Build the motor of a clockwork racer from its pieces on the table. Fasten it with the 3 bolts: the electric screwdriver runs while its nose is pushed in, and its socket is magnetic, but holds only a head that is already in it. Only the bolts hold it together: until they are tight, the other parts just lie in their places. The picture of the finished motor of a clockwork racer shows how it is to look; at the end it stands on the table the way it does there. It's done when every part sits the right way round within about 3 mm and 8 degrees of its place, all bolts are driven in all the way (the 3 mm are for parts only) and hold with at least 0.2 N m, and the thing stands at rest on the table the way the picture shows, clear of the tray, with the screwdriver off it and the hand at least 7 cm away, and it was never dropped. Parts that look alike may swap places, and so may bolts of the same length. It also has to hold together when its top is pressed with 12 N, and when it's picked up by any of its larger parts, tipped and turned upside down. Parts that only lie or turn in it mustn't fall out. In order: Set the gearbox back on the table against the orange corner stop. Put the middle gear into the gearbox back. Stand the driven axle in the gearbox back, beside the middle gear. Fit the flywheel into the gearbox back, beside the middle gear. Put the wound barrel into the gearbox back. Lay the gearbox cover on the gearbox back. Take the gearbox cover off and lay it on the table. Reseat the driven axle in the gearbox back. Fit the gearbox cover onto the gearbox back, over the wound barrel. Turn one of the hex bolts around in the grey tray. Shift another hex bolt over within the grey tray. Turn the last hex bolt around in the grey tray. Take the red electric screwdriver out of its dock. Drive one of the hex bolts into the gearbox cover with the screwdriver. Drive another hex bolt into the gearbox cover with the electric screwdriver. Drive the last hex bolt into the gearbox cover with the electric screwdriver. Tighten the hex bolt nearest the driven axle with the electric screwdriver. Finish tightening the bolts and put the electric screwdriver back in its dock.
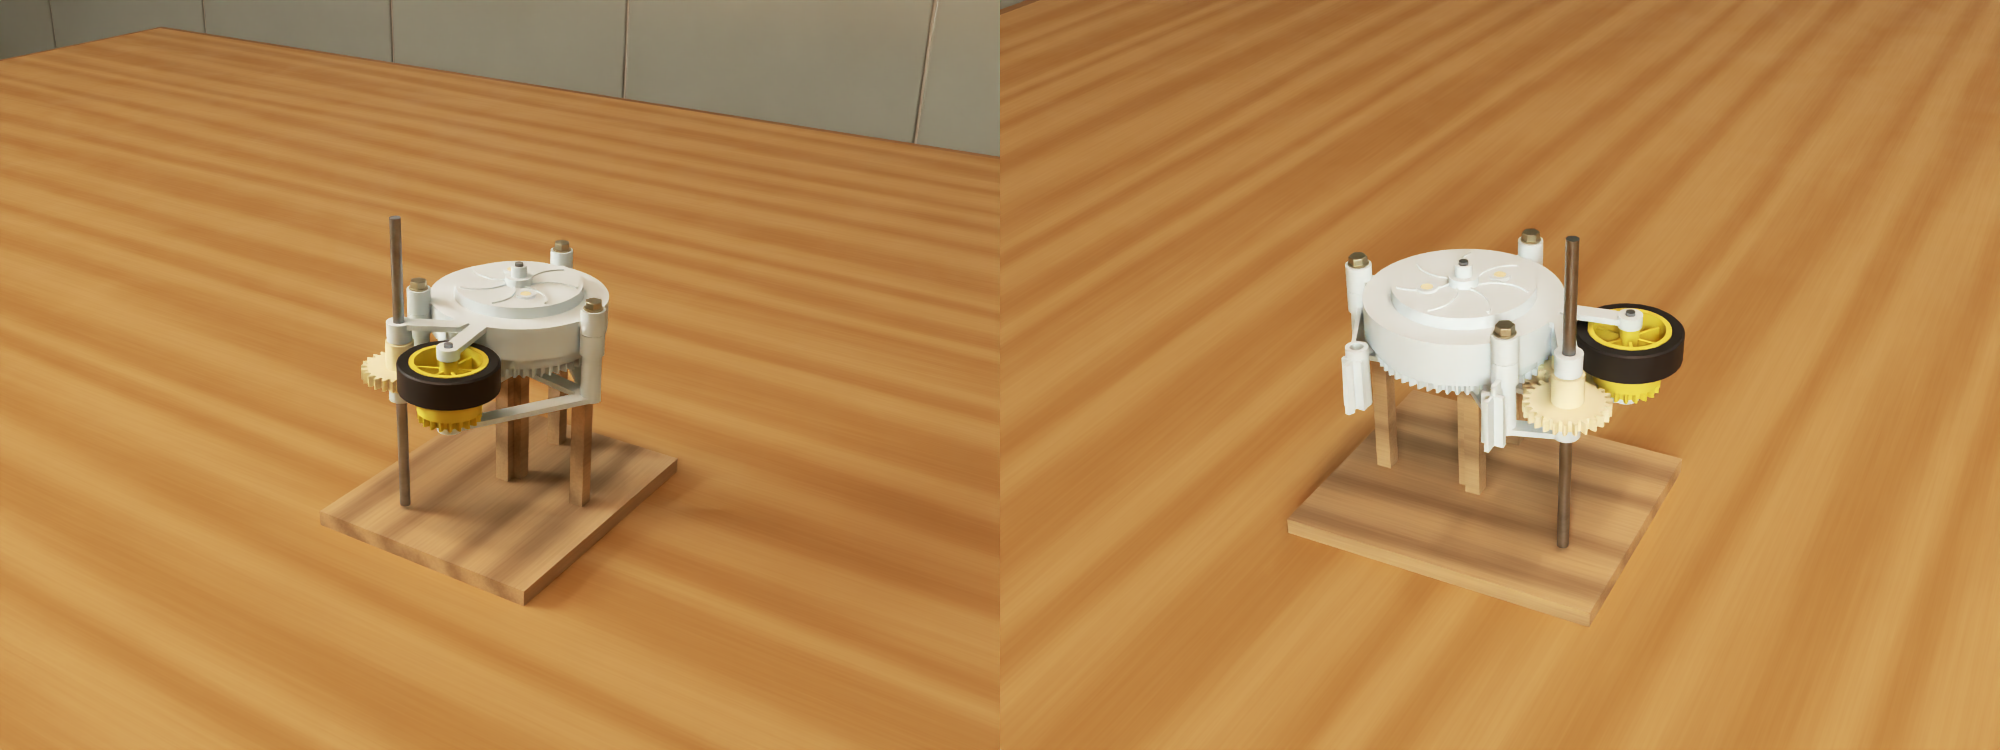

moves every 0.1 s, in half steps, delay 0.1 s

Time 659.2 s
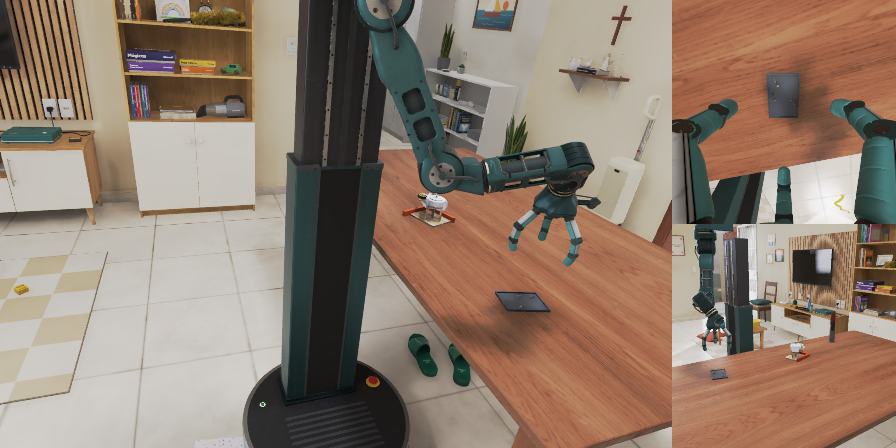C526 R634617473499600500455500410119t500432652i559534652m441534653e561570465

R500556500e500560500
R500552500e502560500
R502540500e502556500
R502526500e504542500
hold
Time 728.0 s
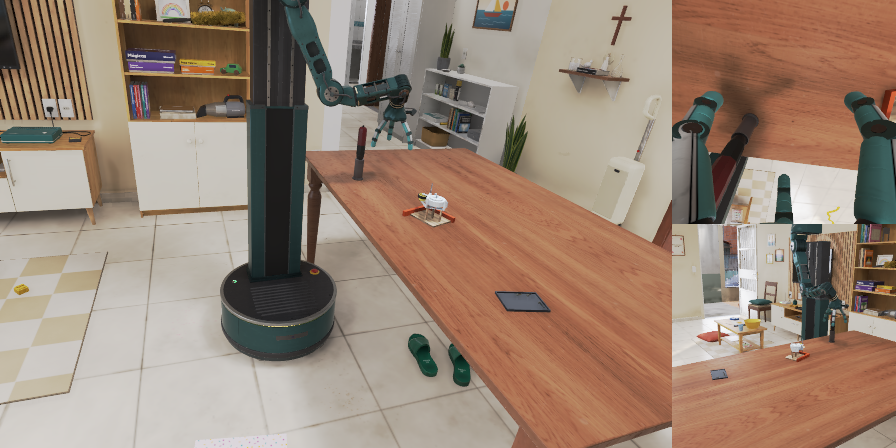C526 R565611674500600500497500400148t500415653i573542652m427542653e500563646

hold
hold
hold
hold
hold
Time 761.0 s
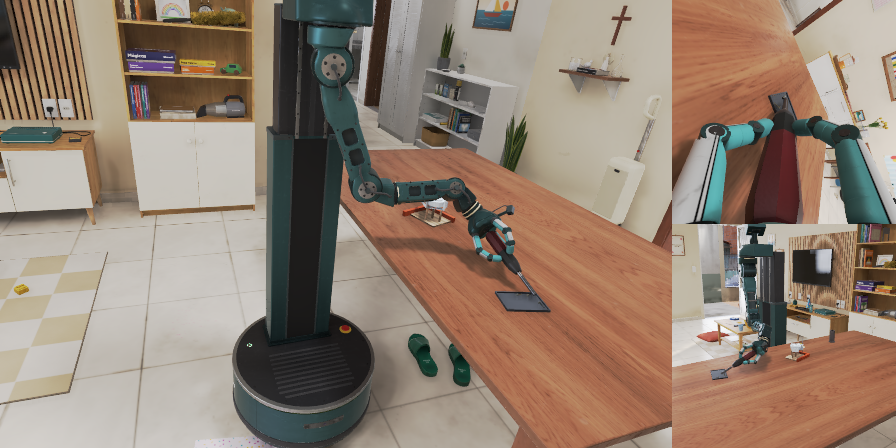C526 R630640505536538415428453448025t500478649i517510649m482510649e530609540

R498496496506498500500i475480480m525477480
R498494496508498503500t500529483i475480480m525477480
R498496498508498503500i475480480m525477480
R500496498506500502500t500529482i475480480m525477480
R498498496504500502500t500530482i475480480m525477480
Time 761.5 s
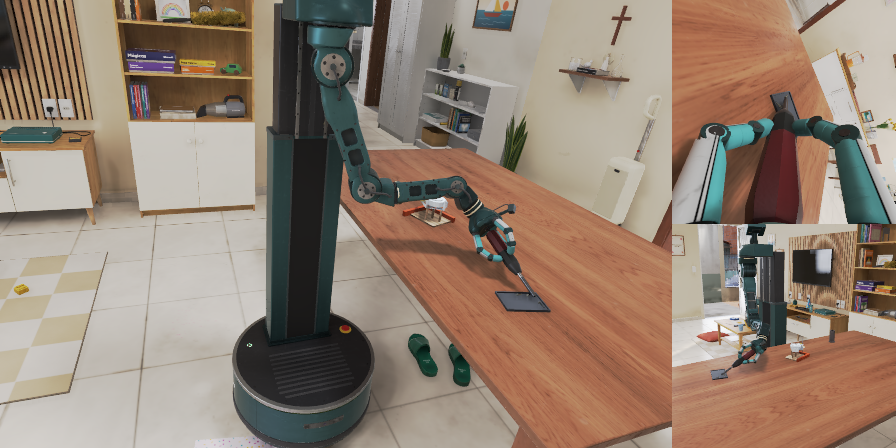C526 R630640505537543418430455445025t500478649i517510649m482510649e530609539

R500496498i475480480m525477480
R500498500502500500500i475479480m525477480
Rt500529482i475479480m525477480
Ri475479480m525477480
Ri475479480m525477480
Rt500530482i475479480m525477480
Ri475479480m525477480
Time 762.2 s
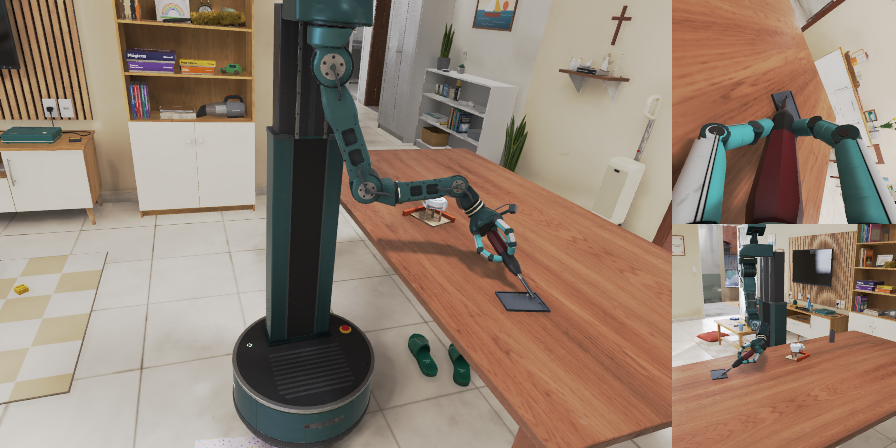C526 R630640504536545419430456444025t500478649i517510649m482510649e531609538

Ri475479480m525477480
Rt500529482i475479480m525477480
Ri475479480m525477480
Ri475479480m525477480
Rt500530482i475479480m525477480
Ri475479480m525477480
Ri475479480m525477480
Rt500529482i475479480m525477480
Ri475479480m525477480
Ri475479480m524477480
Rt500530482i475479480m524477480
Ri476479480m524477480
Ri476479480m524477480
Rt500529482i476479480m524477480
Ri476479480m524477480
Ri476479480m524477480
Rt500530482i476479481m524477480
Ri476479481m524477480
Ri476479480m524476480
Rt500529482i476479480m524476480
Ri476479480m524476480
Ri476479481m524476480
Rt500530482i476479481m524476480
Ri476479481m524476480
Ri476479481m524476480
Rt500529482i476479480m524476480
Ri476479481m524476480
Ri476479481m524476480
Rt500530482i476479481m524476480
R500500496i476479481m524476480
R503502492i476479481m524476480
R505502490t500529482i476479481m524476480
R505502490i476479481m524476480
R505504492i476479481m524476480
R502508494t500530482i476479481m524476480
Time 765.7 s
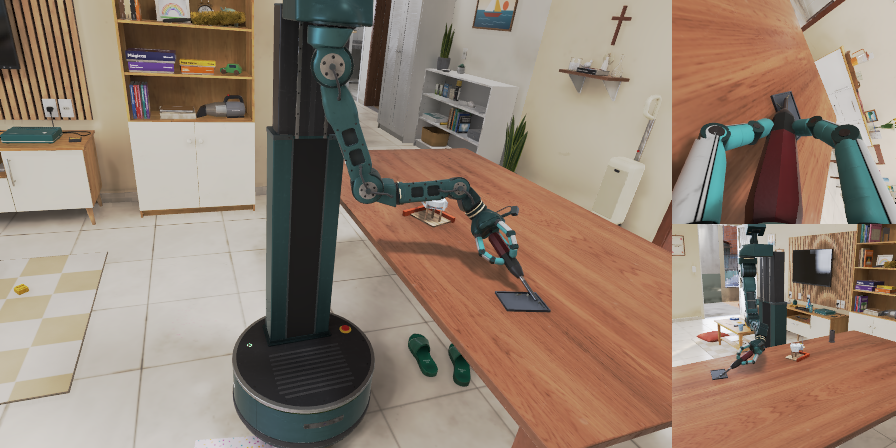C526 R631641503536545419430456444025t500478649i517510649m482510649e531608538

R500506496i476479481m524476480
R500502496i476479481m524476480
R500500494i477479481m524476480
R500498494i477479481m524476480
R504506496494502498500i477479482m524476480
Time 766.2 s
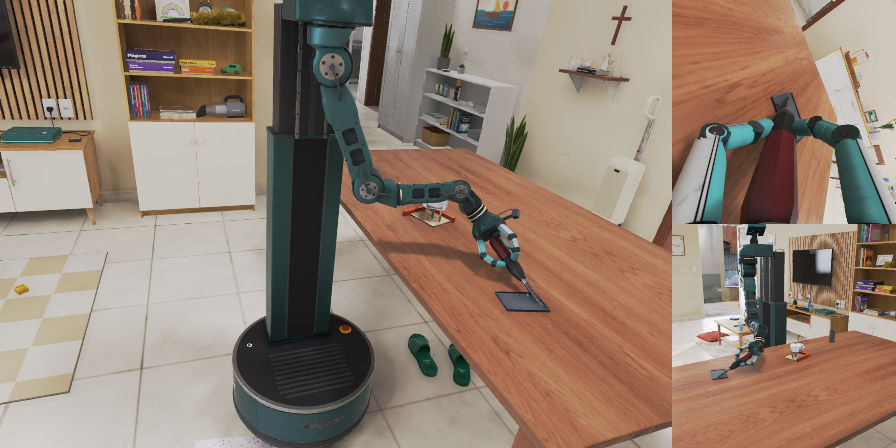C526 R632642501536545418430456444025t500477649i517510649m482510649e532608537

R508516497486504495500i477479482m524476480
R510520499484504495500i477479482m524476480
R514514499488504495500i477479482m524476480
R512512499488502499500t500529482i477479482m524476480
R506514496485498507500i477479482m524476480
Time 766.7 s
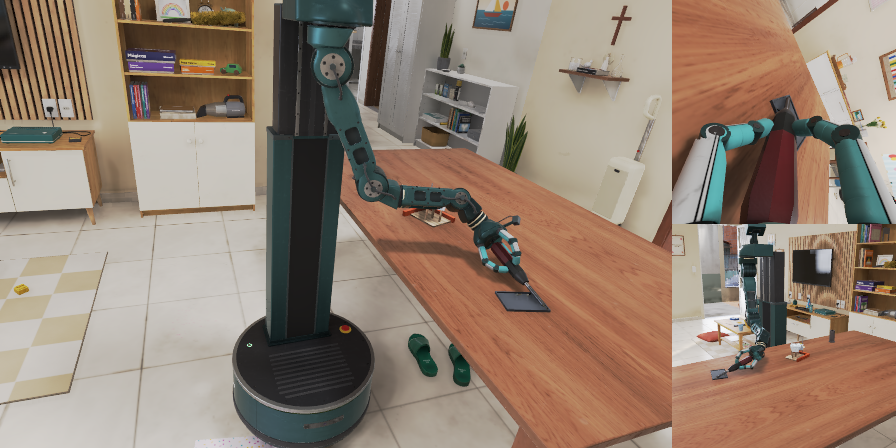C526 R634645500535535413427453451025t500477649i517510649m482510649e535607538

R505508492484492527500i477479482m524476480
R505498488485486547500i477479482m523476480
R507490486488482559500i477479482m523476480
R505490488490482561500i477479482m523476481
R503494490496492526500t500529483i477479482m523476481
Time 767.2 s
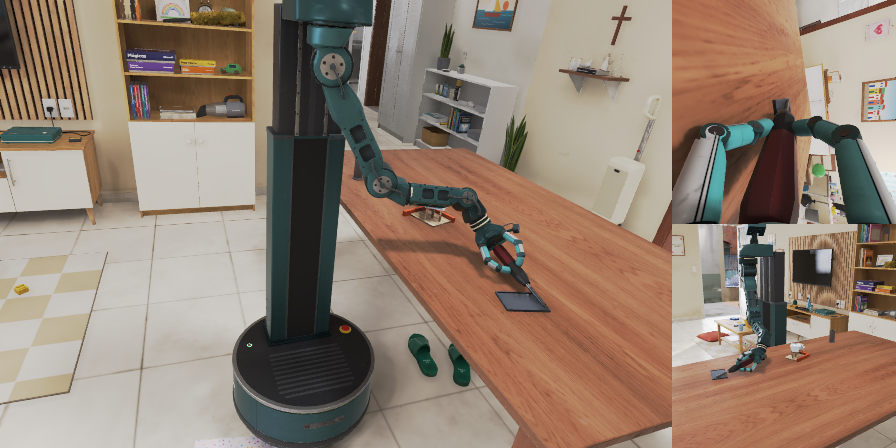C526 R635646499534533412449427454025t500477649i517510648m482510648e542603539

R501504492508508476500i477479482m523476481
R497512492514518449500i477479482m523476481
R497512490512518439500i478479483m523476482
R497510490516516439500i478479482m523476481
R499504492524516442500i478479482m523476481
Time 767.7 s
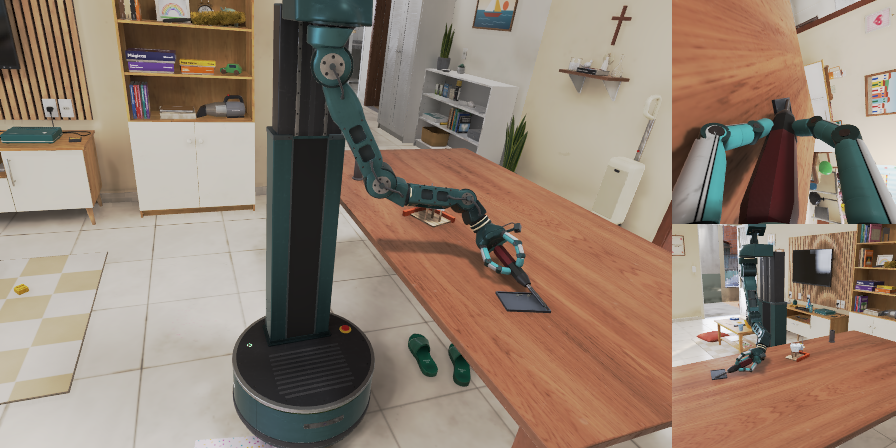C526 R635647499534530411434440455025t500477649i517510649m482510648e540605539

R501500490519510461500i478479482m523476481
R499502490505502488500t500529482i478479483m523476481
R499504490496498506500i478480483m523476481
R501504490493498514500i478480483m523476481
R503502488493498516500i478480483m523476481
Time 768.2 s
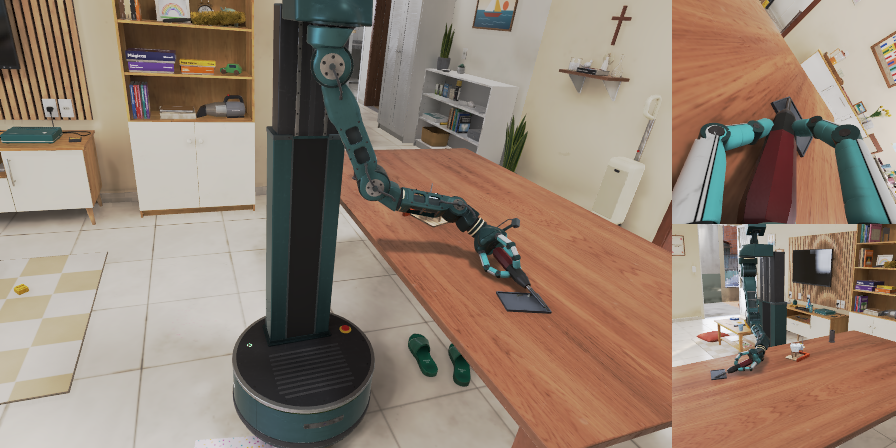C526 R635648498536529412419463454025t500477649i517510648m482510648e536606538

R503502490493496516500i478480483m523476481
R498498498495496512500i478480483m523475481
R493494510i478480483m523475481
R493486514506500504500i478480483m523475481
R493478514510502505500t500530482i478479483m523475481
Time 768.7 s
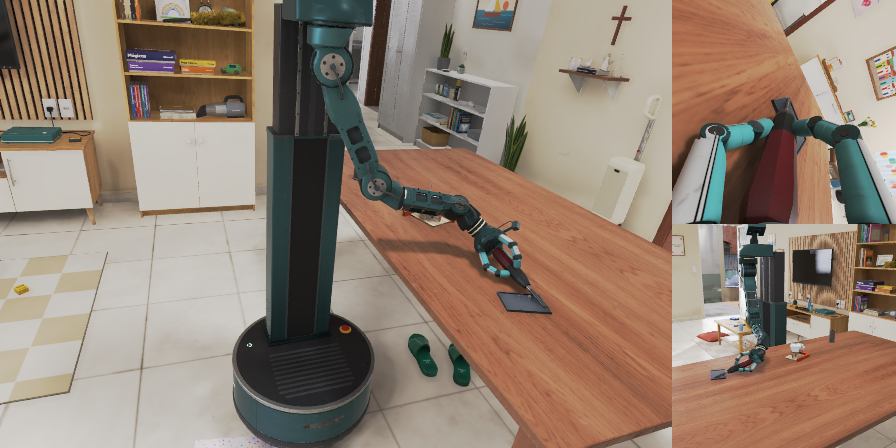C526 R635647499536528411425452455025t500477649i517510648m482510648e537606539

R495470512514500505500i478479484m523475481
R495468510516500505500i478479483m523475481
R496470506516500505500i478479483m523475481
R496474506514500505500i478479482m523475480
R498482506510500505500i478479482m523475480
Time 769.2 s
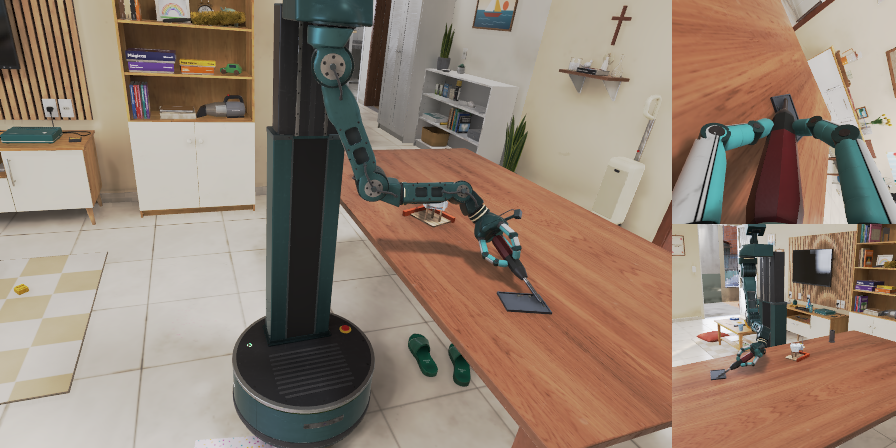C526 R633641502534541415427455449025t500478649i517510649m482510649e535607539

Ri478479482m523475480
Ri478479482m523475480
Ri478479482m523475480
Ri478479483m523475481
Ri478479483m523475481
Ri478479482m523475480
Ri478479482m523475480
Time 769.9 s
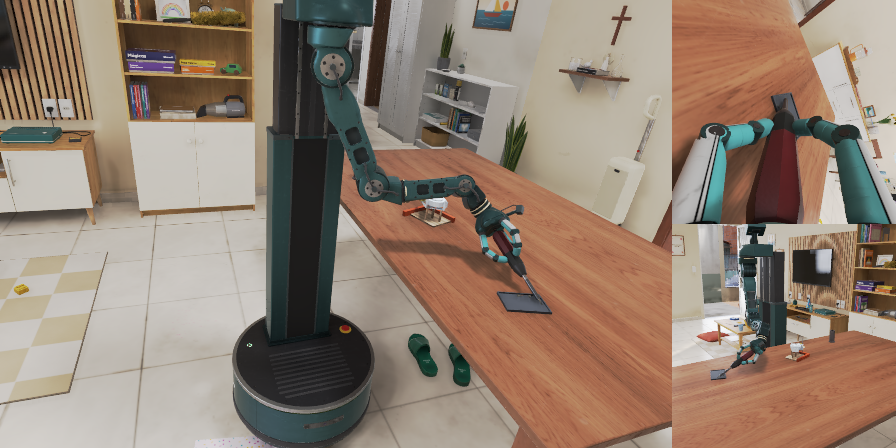C526 R633639503533546417428455447025t500478649i517510649m482510649e535607538

Ri478479482m523475480
Ri478479483m523475481
Ri478479483m522475481
Ri478479483m522475481
Ri478479482m522475480
Ri478479483m522475481
Ri478479483m522475481
Ri478479483m522475481
Ri478479483m522475481
Ri478479483m522475481
Ri478479483m522475481
Ri479479483m522475481
Ri479479483m522475481
Ri479479483m522475481
Ri479479483m522475481
Ri479479483m522475481
Ri479479483m522475481
Ri479479483m522475481
Ri479479483m522475481
Ri479479483m522475481
Ri479479483m522475481
Ri479479483m522475481
Ri479479483m522474481
Ri479479483m522474481
Ri479479483m522474481
Ri479479483m522474481
Ri479479483m522474481
Ri479479483m522474481
Ri479479483m522474481
R498492500i479479483m522474481
R498478500i479479483m522474481
R498472500i479479483m522474481
R500482502i479479483m522474481
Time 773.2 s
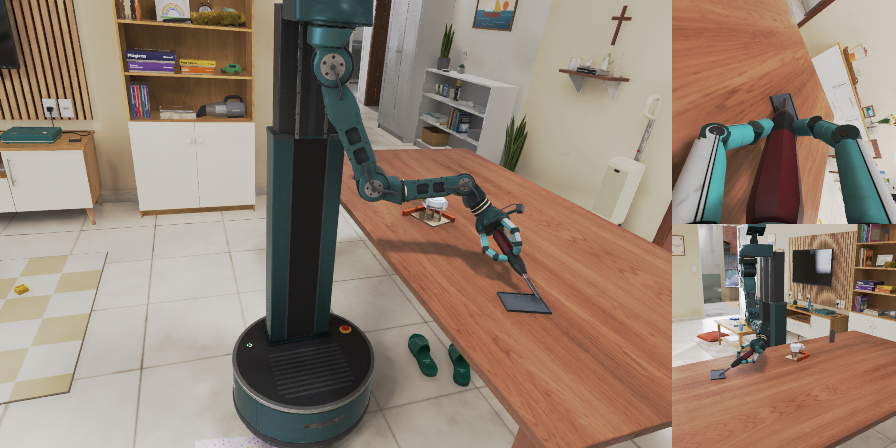C526 R633637503533546417428455447025t500478649i517510649m482510649e535607538

Ri479479483m522474481
Ri479479483m522474481
Ri479479483m522474481
Ri479479483m522474481
R498494500i479479483m522474481
R498484500i479479483m522474481e498488500
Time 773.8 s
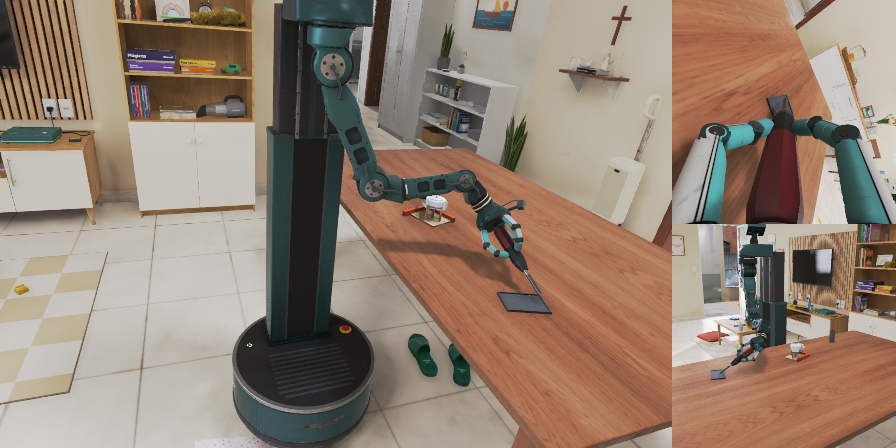C526 R633635503533546417428455447025t500478649i517510649m482510649e535607538

R498472500i479479483m522474481e498472500
R500458500i479479483m522474481e500460500
R498450500i479479483m522474481e500450500
R500442500i479479483m522474481e500442500
R500436502i479479483m522474481e498432500
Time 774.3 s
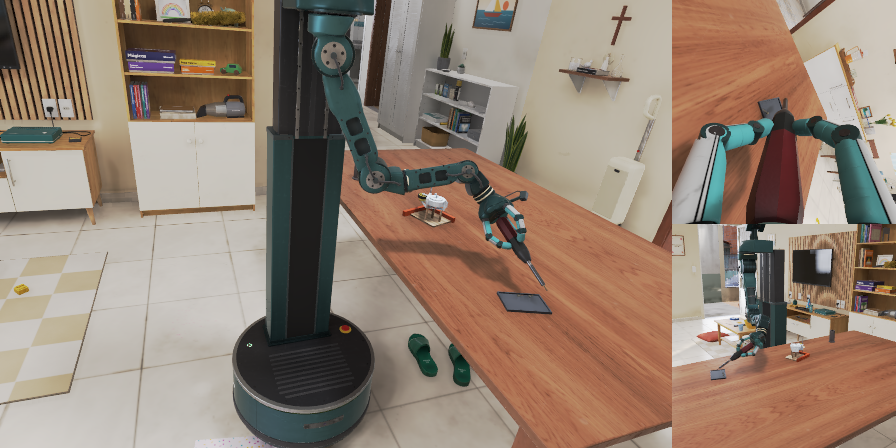C526 R633627503533546417428455447025t500478649i517510649m482510649e535599538

R500430502i479479483m522474481e498424500
R498430500i479479483m522474481e496414500
R498432500i479479483m521474481e494406500
R498438500i479479483m521474481e492402499
R500444502498500498500i479479483m521474481e492402499
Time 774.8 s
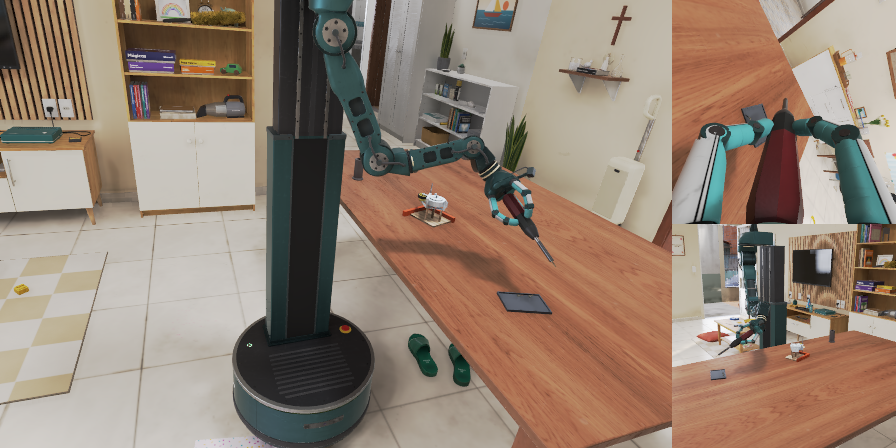C526 R633609503533546417428455447025t500478649i517510649m482510649e536586538

R498454502i480479483m521474481e490406499
R498466502i480479483m521474481e488414499
R498478500i480479483m521474481e490428499
Ri480479483m521474481e490448499
Ri480479483m521474481e492466499
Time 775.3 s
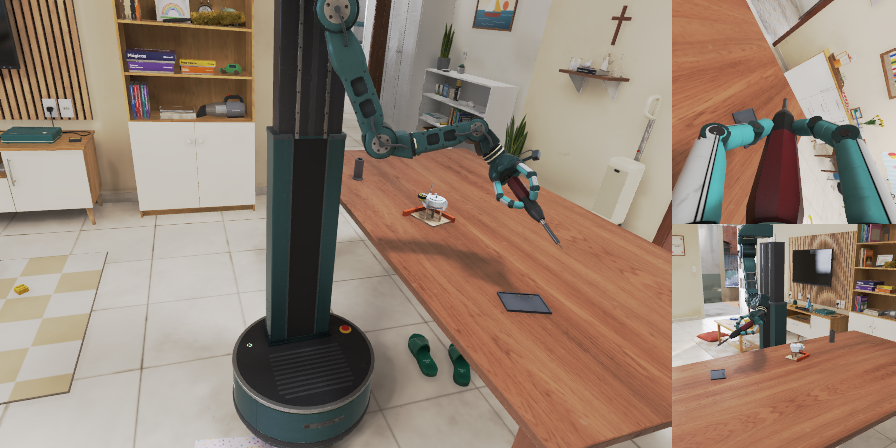C526 R633598503533545417428455447025t500478649i517510649m482510649e536574539

Ri480479483m521474481
Ri480479483m521474481
Ri480479483m521474481
Ri480479483m521474481
Ri480478483m521474481
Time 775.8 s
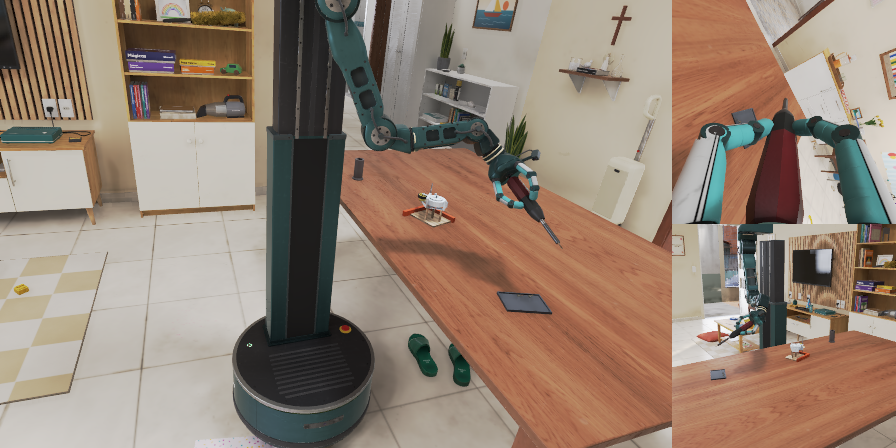C526 R633598503533545417428455447025t500478649i517510649m482510649e535569538

R498496506502500500500i480478483m521474481
R492492522510500503500i480478483m521474481
R487490539518500505500i480478483m521474481
R484486557526498506500i480478483m521474481
R479482571532498508500i480478483m521474481
R474480582535498510500i480478483m521474481
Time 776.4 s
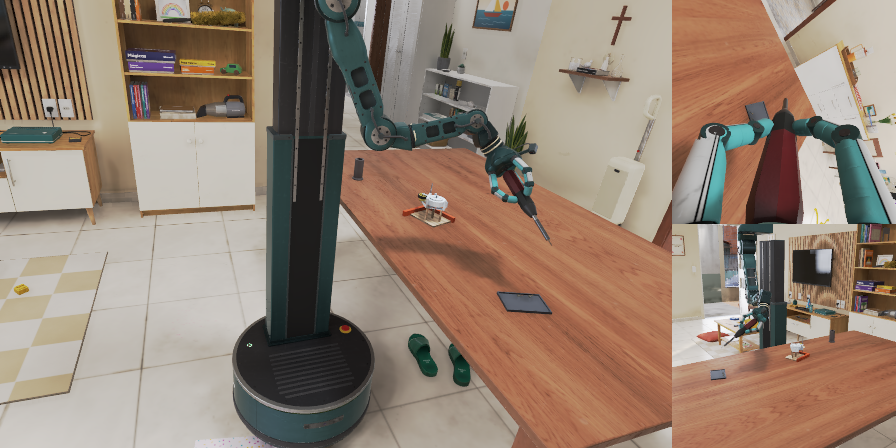C526 R631597511532556424430460441025t500478649i517510649m482510649e535569540

R472480586537496515500i480478483m521474481
R472480588537492517500i480478483m521474481
R474480586537490517500i480478483m521474481
R472482586537490517500i480478483m521474481
R472482586535488518500i480478483m521474481
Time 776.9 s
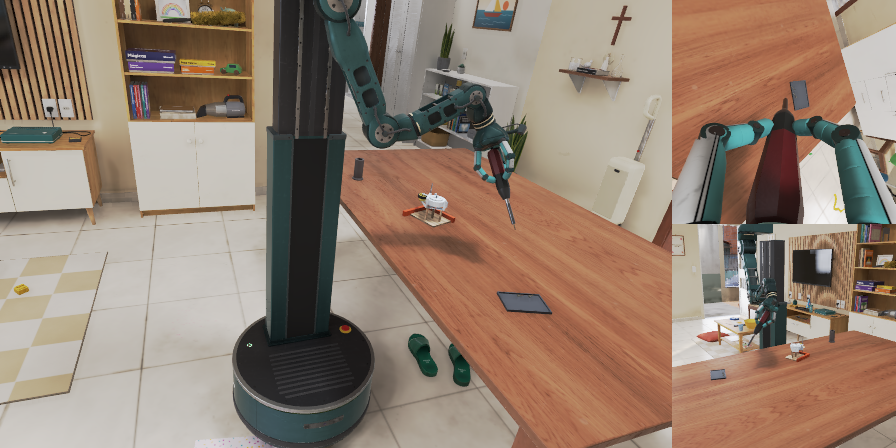C526 R623593535527582449438474426025t500478649i517510649m482510649e537568542

R472482586533484520500i480478483m521474481
R470484586531482520500i480478483m521474481
R470486586529480520500i480478483m521474481
R470486588529478522500i480478483m521474481
R468488586527476522500i480478483m521474481
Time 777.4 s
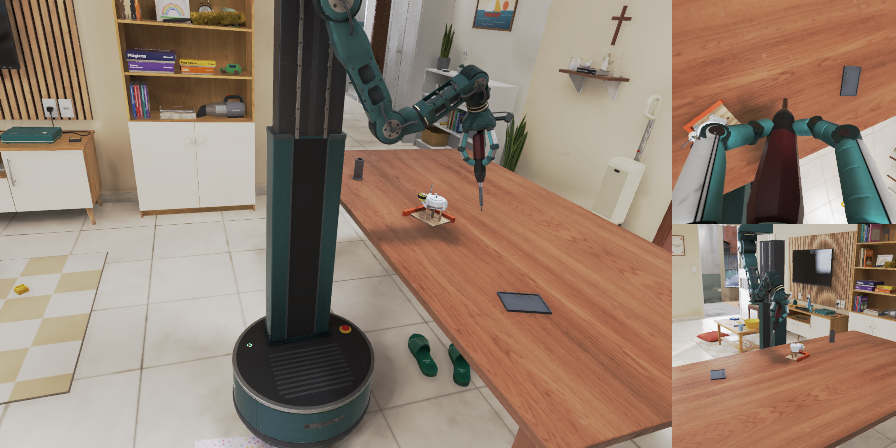C526 R615590559516596479454488412025t500478649i517510649m482510649e542565545

R468488584525474520500i480478483m521474481
R471492578521476517500i480478483m521474481
R475500568515478515500i480478483m521474481
R483516547511484511500i480478483m521474481
R490528525508492507500i480478483m521474481
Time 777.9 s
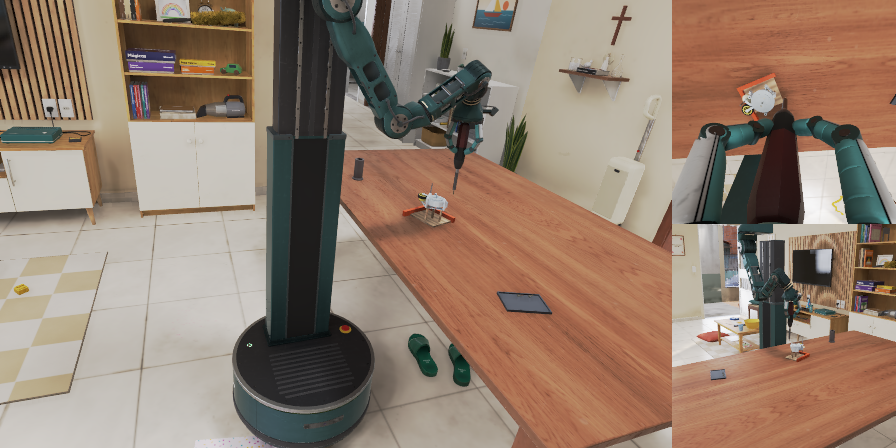C526 R607588581501600500476500403025t500478649i517510649m482510649e546562549

R493532510i480478483m521474481
R498524502t499530481i480478483m521474481
R498512500i480478483m521474481
Ri480478483m521474481
R500496500t499530482i480478483m521474481
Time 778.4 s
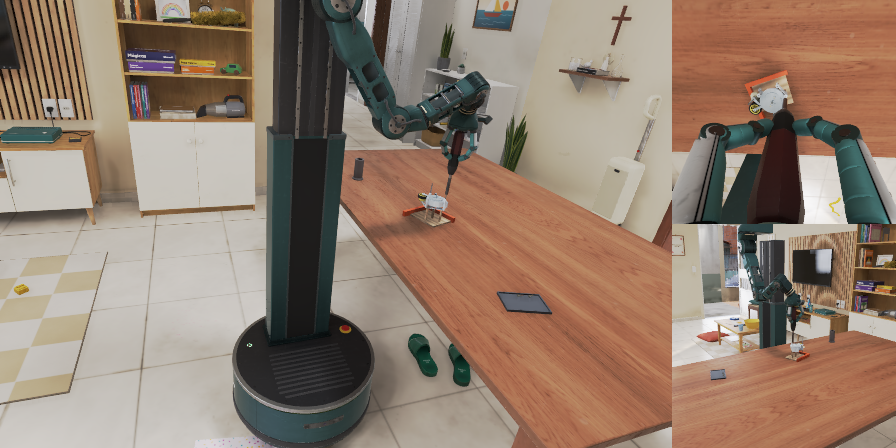C526 R606595585498600503479503402025t500478649i517510649m482510649e544563549

Ri480478483m521474481
Ri480478483m521474481
R498498498500498500500t499530482i480478483m521474481
Rt499530482i480478483m521474481
R500496500500500500500t499530482i480478483m521474481
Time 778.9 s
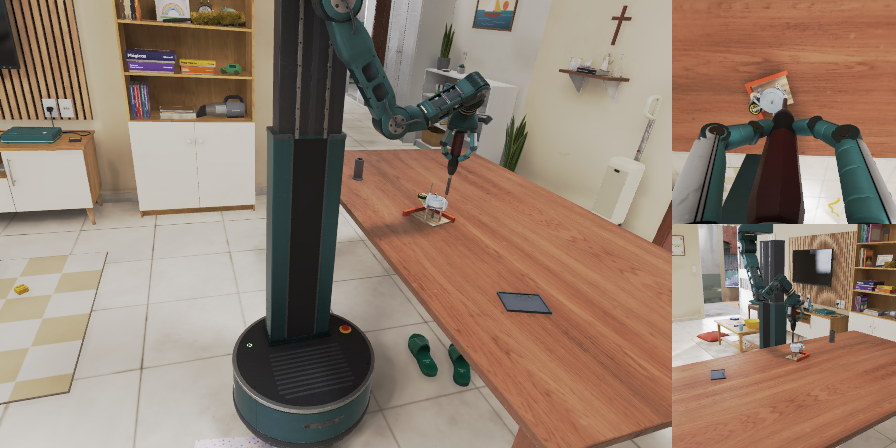C526 R606595585498600503480503402025t500478649i517510649m482510649e544563549

Rt499530482i480478483m521474481
Rt499530482i480478483m521474481
Rt499530482i480478483m521474481
R498498500t499530482i480478483m521474481
Rt499530482i480478483m521474481
Rt499530482i480478483m521474481
Rt499530482i480477483m521474481
Rt499530482i480477483m521474481
Rt499530482i480477483m521474481
Rt499530482i480477483m521474481
Rt499530482i480477483m521474481
Rt499530482i480477483m521474481
Rt499530482i480477483m521474481
Rt499530482i480477483m521474481
Rt499530482i480477483m521474481
Rt499530482i480477483m521474481
Rt499530482i480477483m521474482
Rt499530482i480477483m521474482
Rt499530482i480477483m521474481
Rt499530482i480477483m521474481
Rt499530482i480477483m521474481
Rt499530482i480477483m521474481
